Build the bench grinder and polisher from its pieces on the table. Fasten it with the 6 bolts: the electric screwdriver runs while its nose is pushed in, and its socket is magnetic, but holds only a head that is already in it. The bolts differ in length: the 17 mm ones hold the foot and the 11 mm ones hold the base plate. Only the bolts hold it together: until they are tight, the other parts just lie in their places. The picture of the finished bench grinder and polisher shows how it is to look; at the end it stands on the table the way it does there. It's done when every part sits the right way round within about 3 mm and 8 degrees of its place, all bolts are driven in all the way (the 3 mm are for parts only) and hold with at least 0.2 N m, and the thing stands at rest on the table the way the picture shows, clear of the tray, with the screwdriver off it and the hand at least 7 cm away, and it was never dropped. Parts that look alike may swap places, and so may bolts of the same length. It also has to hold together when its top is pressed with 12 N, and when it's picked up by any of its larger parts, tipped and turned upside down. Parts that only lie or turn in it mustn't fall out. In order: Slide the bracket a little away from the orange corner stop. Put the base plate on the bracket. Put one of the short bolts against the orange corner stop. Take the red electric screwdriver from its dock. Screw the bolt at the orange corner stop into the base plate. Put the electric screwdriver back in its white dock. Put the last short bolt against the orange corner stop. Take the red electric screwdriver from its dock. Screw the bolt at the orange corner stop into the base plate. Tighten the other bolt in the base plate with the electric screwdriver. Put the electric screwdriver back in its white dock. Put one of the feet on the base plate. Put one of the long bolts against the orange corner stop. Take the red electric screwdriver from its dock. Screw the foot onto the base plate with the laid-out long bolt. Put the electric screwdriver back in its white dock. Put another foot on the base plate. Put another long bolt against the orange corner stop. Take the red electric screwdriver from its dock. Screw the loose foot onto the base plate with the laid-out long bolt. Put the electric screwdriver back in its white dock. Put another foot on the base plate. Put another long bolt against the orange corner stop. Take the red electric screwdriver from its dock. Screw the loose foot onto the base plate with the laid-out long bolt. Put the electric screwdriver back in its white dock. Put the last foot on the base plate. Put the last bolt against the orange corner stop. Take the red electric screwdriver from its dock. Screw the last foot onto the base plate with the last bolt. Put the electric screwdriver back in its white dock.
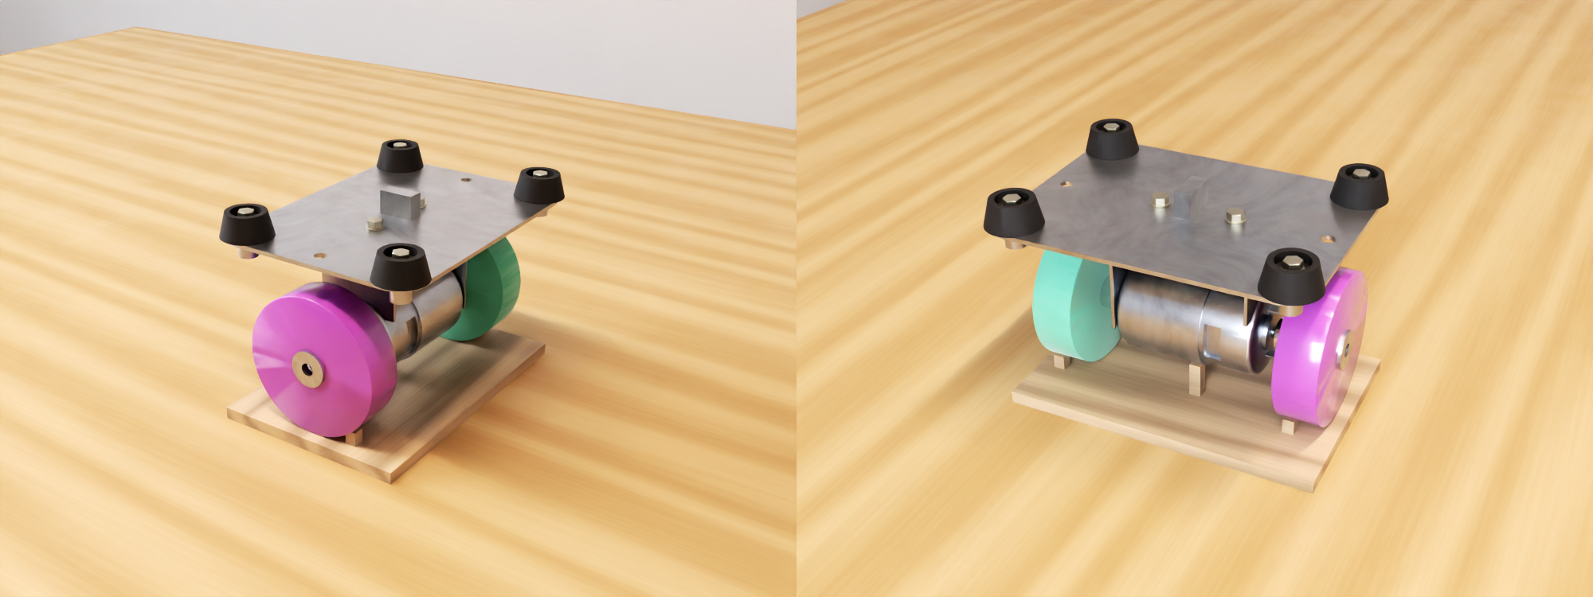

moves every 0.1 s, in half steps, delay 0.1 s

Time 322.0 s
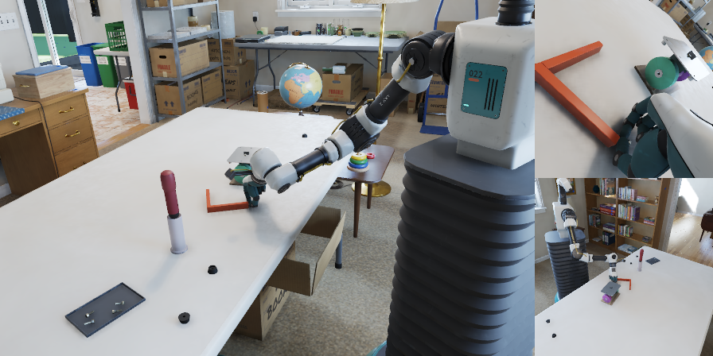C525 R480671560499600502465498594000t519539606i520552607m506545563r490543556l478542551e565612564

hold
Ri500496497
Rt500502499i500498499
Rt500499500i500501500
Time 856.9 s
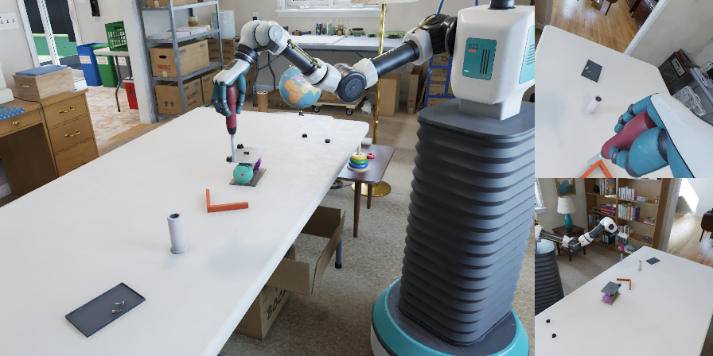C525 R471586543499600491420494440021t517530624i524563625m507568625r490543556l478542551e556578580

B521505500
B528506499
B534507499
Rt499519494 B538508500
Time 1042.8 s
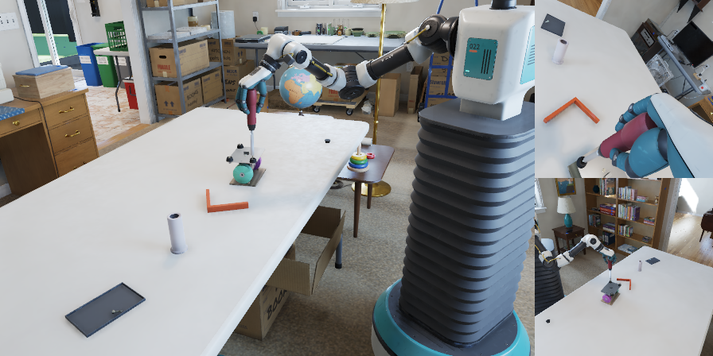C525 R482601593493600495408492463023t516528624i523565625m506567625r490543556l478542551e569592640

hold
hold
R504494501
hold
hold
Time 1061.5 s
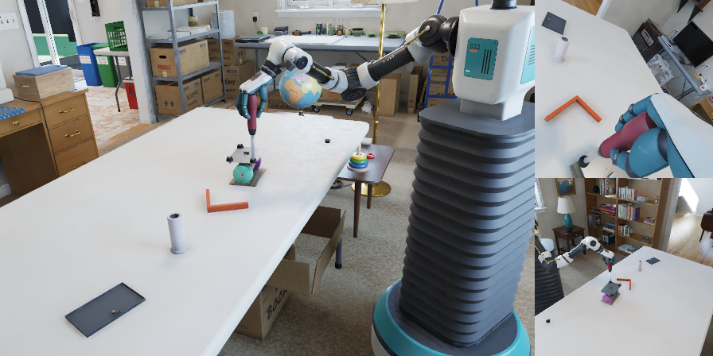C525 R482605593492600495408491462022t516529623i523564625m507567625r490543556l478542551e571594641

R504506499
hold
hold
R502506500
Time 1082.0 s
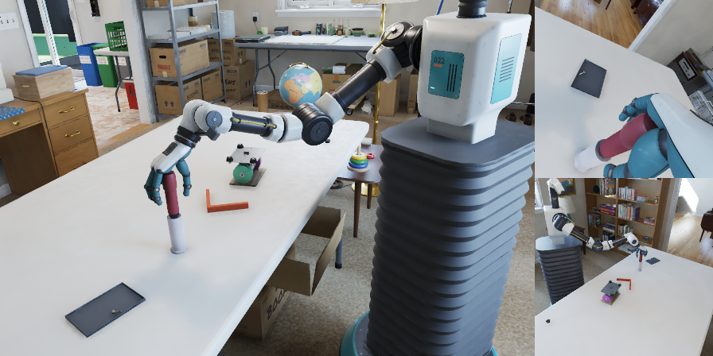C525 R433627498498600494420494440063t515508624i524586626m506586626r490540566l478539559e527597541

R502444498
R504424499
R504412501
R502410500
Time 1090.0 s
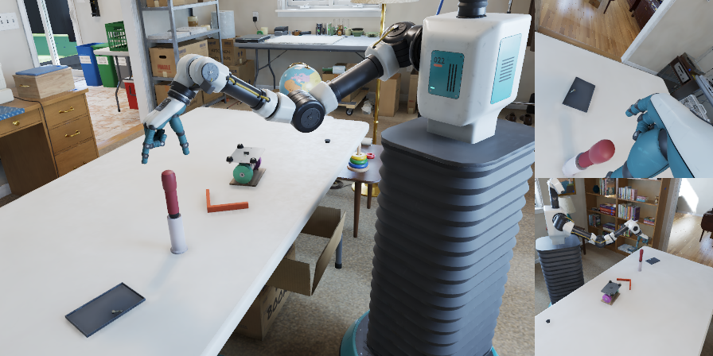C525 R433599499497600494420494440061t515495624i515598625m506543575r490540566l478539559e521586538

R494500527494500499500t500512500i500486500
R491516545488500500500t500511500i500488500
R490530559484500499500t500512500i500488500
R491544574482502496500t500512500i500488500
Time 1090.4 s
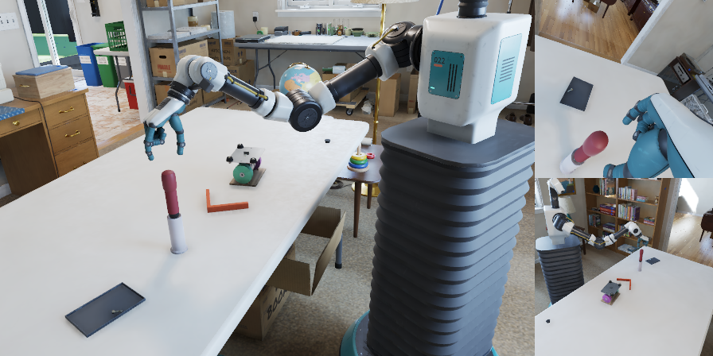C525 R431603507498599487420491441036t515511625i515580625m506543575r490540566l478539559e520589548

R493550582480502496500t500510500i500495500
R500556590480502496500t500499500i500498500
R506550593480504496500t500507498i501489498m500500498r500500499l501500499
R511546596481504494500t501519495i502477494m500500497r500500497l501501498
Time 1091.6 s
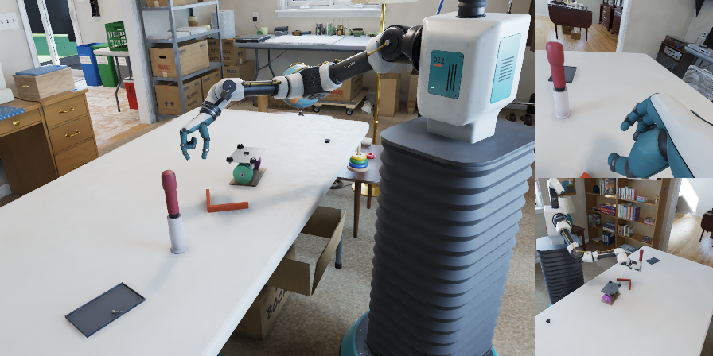C525 R440627565507587451409485460022t515521624i515572625m506543574r490540566l479539559e537580616

R527500577493522484500
R523500568495524485500
R519500559497524485500
R513500547498522487500
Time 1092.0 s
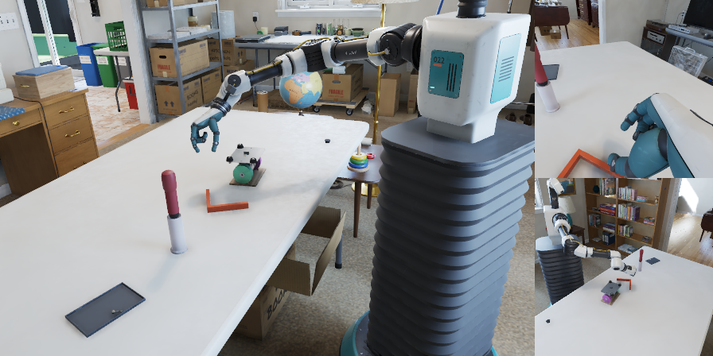C525 R444627580507584446403493476022t515521624i515572625m506543575r490540566l479539559e538559624

R510500533502520490500
R508500520502514492500
R508498510501508494500
R507498504
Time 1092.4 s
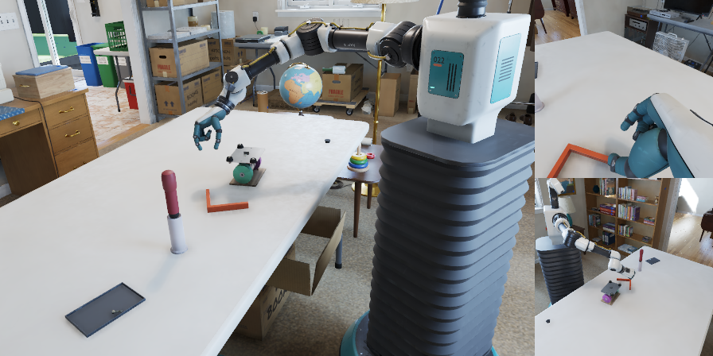C525 R445628585506584446401499487022t515521624i515572625m506543575r490540566l479539559e535548623

hold
hold
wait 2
R506494499 B500500499
B498500493
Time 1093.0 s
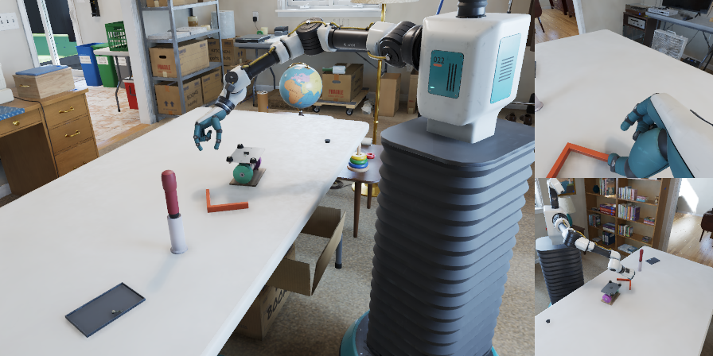C525 R445629585506584446401499487022t515521624i515572625m506543575r490540566l479539559e535548623

B496500483
B493499472
B490499461
B488499451
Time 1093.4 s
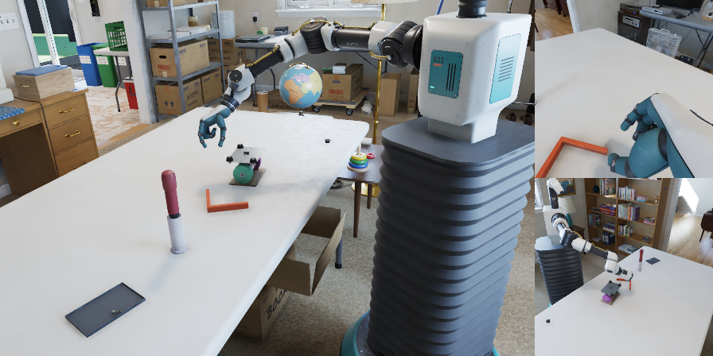C525 R450629598503584446400500494022t515521624i515572625m506543575r490540566l479539559e545548631

B486499442
B484499434
B483499429
B482499424
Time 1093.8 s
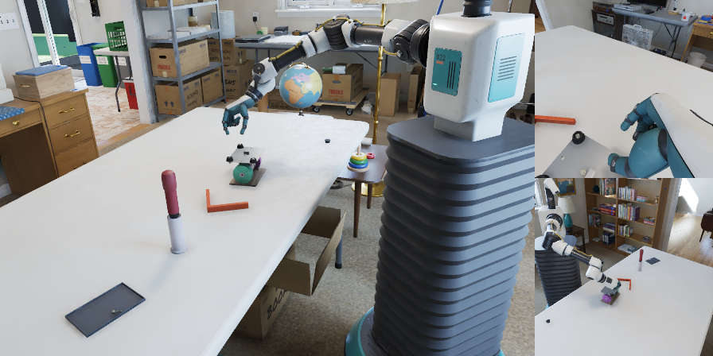C525 R471629632493584446401499512022t515521624i515572625m506543575r490540566l479539559e571548648

B481499423
B481499422
B481499422
B482499426
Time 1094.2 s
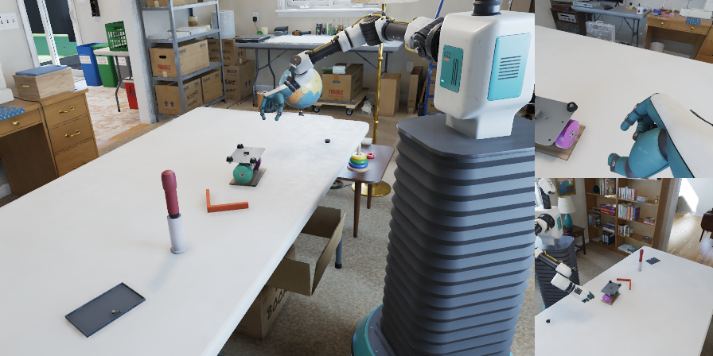C525 R506629669481584449406499534022t515521624i515572625m506543575r490540566l479539559e607548662

B483499430
B485499436
B487499445
B489499453
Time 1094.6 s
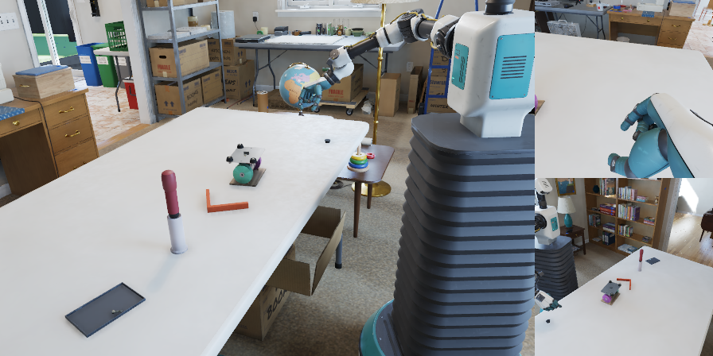C525 R543628694470584454415499553022t515521624i515572625m506543575r490540566l479539559e639548666

B491499463
B494499475
B496499486
hold
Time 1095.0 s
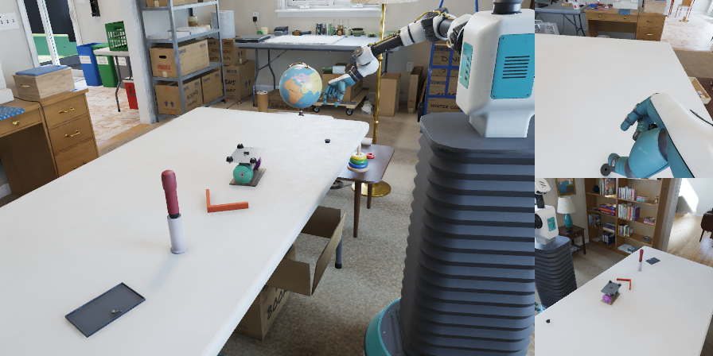C525 R562628704466584457421499561022t515521624i515572625m506543575r490540566l479539559e653548667

hold
hold
hold
hold
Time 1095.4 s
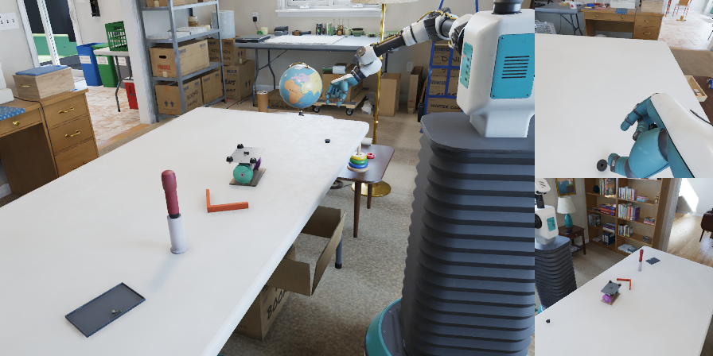C525 R563629704466584457421499561022t515521624i515572625m506543575r490540566l479539559e653548667

hold
hold
hold
hold
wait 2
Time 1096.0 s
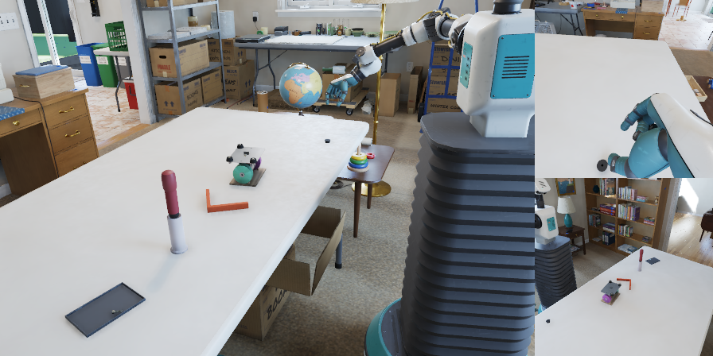C525 R563629704466584457421499561022t515521624i515572625m506543575r490540566l479539559e653548667

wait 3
R507498497
R512506502
R515514507502500502500
R515524507
R513534505
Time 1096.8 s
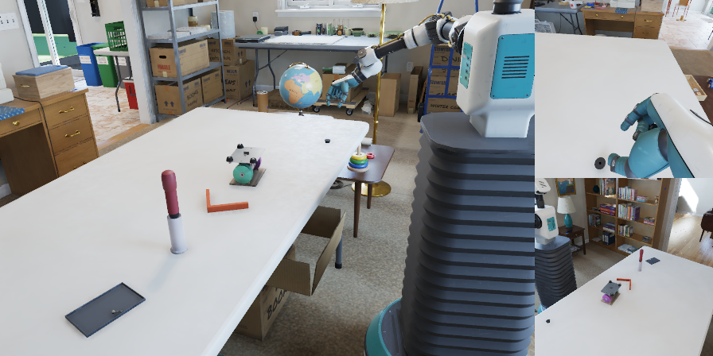C525 R564631706465584458421498561022t515521624i515572625m506543575r490540566l479539559e656556666

R506540499
R499544494
R494546489
R489544483500502498500
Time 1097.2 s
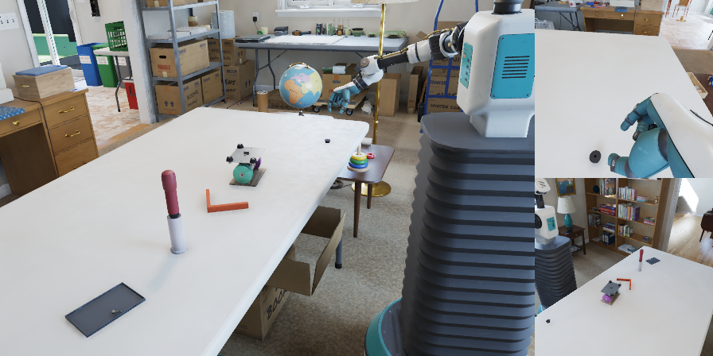C525 R565641706465584458421498561022t515521624i515572625m506543575r490540566l479539559e658572663

R487534483
R489522485500500498500
R494510491
hold
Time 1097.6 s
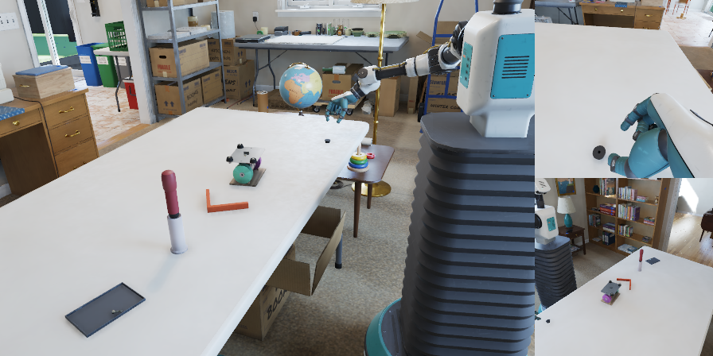C525 R563648704466584458421500561022t515521624i515572625m506543575r490540566l479539559e656581660

hold
hold
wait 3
R500504498
R502514498
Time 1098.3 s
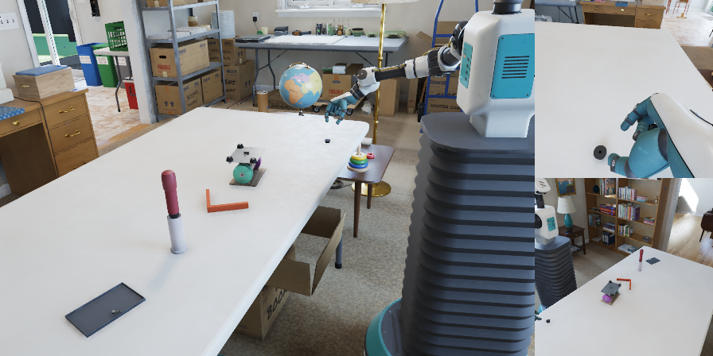C525 R563649704467584458421499561022t515521624i515572625m506543575r490540566l479539559e656582660

R501526496500502500500
R501532494
R499530494
R501524494
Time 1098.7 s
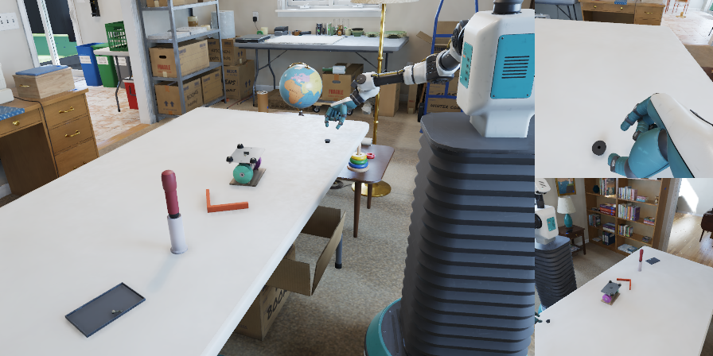C525 R563656704466584458422500562022t515521624i515572625m506543575r490540566l479539559e653588657

R499514494500500500500
hold
hold
hold
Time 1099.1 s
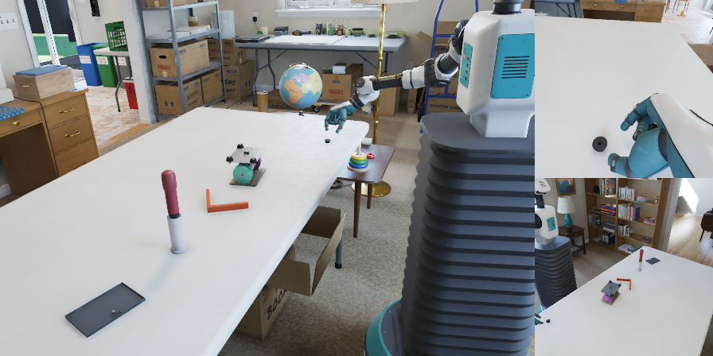C525 R562658703466584458422500562022t515521624i515572625m506543575r490540566l479539559e652590656

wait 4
R501496496
R498500491
R493508486
R486516479
R482520476
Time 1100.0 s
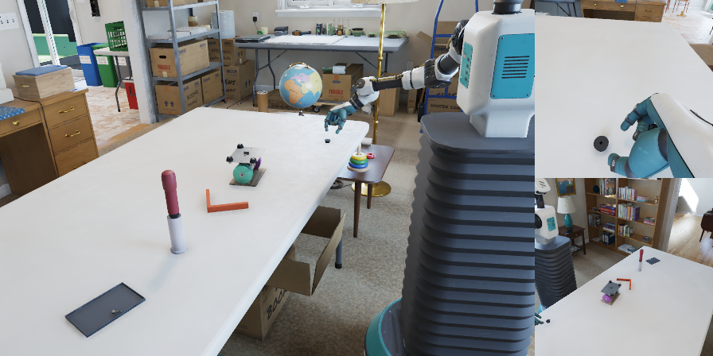C525 R561659702466584458421500562022t515521624i515572625m506543575r490540566l479539559e651592654

R482522476
R486520479
R491516482
R495512487
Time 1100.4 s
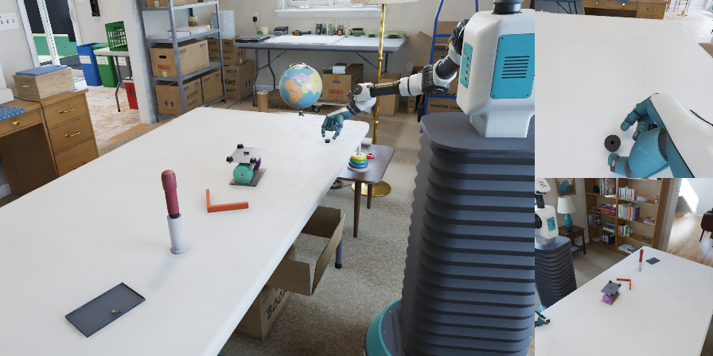C525 R558665698466584457421500562022t515521624i515572625m506543575r490540566l479539559e649597651

R496506491
R497502493
hold
hold
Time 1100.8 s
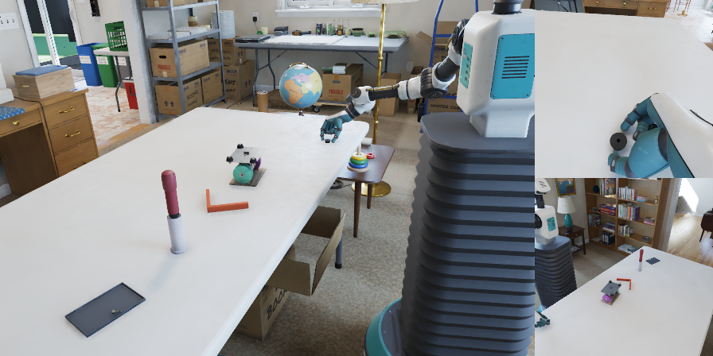C525 R557667696466584458422500562022t515521624i515572625m506543575r490540566l479539559e648598650

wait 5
Rt500505500i500491500
Ri500490500
Rt500505500i500496500
Rt500504500i500497500
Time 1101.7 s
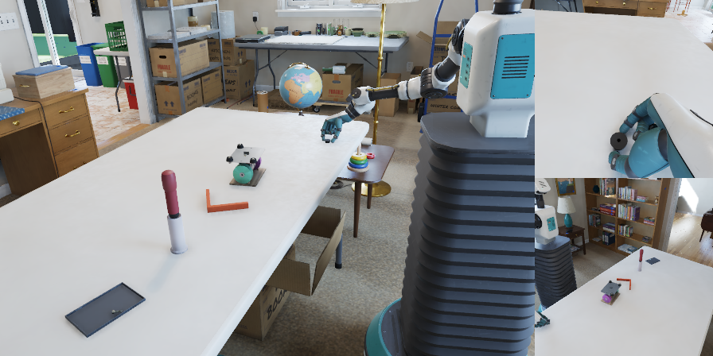C525 R557667696466584458422500562014t515525624i515565625m506543575r490540566l479539559e648598650

Rt500504500
Rt499500500i500499500
Rt500503499i500496499m500500499
Rt500508498i501491497m500500497r500500497l500500498
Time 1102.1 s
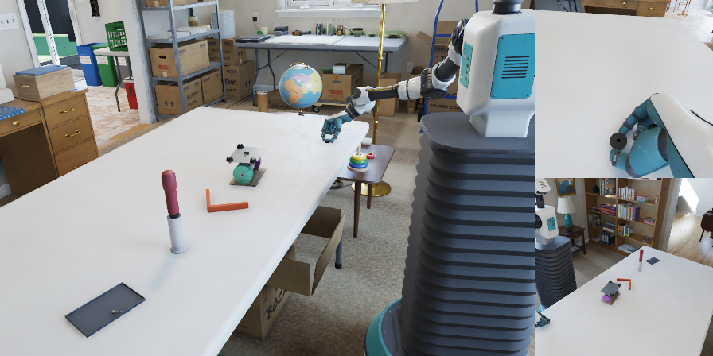C525 R557667696466584458422500562012t515527625i515565626m506543575r490540566l479539559e648598650

Rt501511497i501489497
Rm500500497r500500497l501500497
Rt501511497m500500497r500500497
Ri502490497m500500497r500500497l501501498
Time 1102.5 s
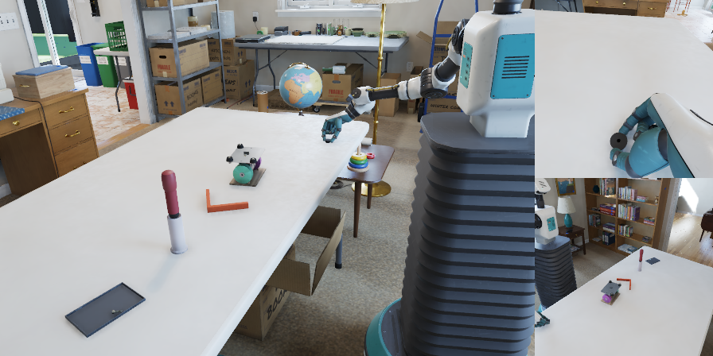C525 R557667696466584458422500562010t515528624i515563625m506543571r490540562l479539556e648598650

Ri502489497m500500497r500500497l500500498
Rt501510498m500500497r500500497l500500498
Rm500500497l500500498
Rm500500497r500501498l500501498
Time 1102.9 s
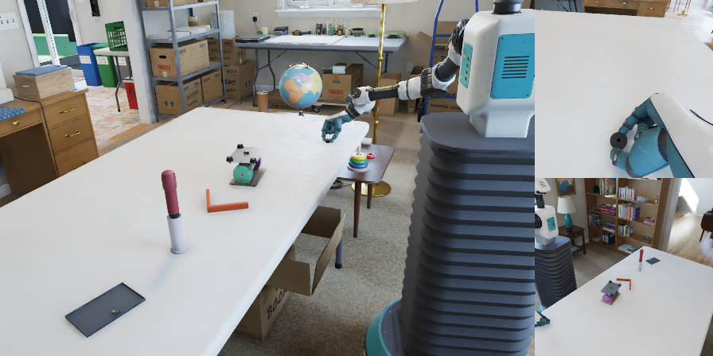C525 R557667696466584458422500562010t515528624i516563625m506543567r491540559l479540554e648598650

Rm500500497
Ri501490497m500501498r499501498l500501499
Rm500501498r499501499l500501499
R501494496502498498500m500501499
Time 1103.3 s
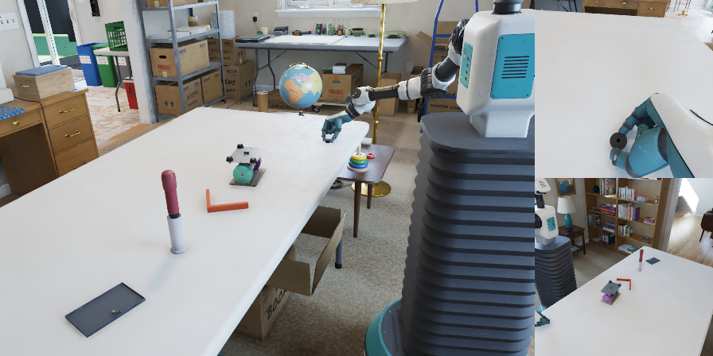C525 R557667696466584458422500562010t515528624i515563625m507544564r490541557l479541552e648598650

R499492496505498497500r500501499l500501499
R499490496507500495500r500501499
R497488493512500490500r500501499
R497486493517498485500
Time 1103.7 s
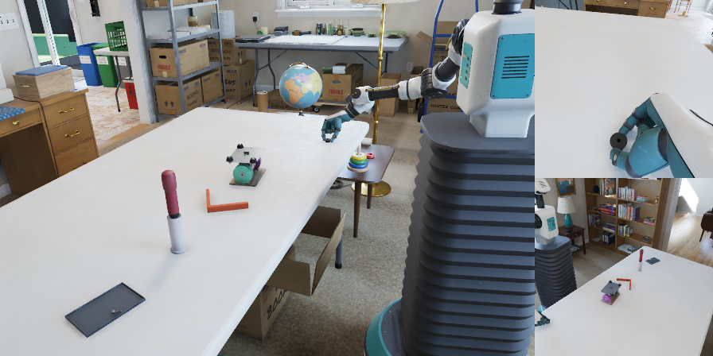C525 R557666696469587461421500561011t515528624i515563625m507545563r490542556l478542551e650598650

R498488491522498482500
R496490491524500480500
R496492491526500481500
R495494493529500479500
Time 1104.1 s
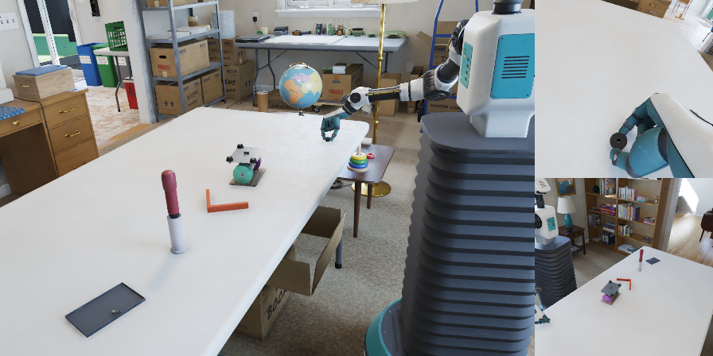C525 R557665696481595475421500561011t515528624i515563625m507545563r490543556l478542551e650601648

R497496493531500478500
R495496493533500476500
R495494493534500474500
R496496491534500474500
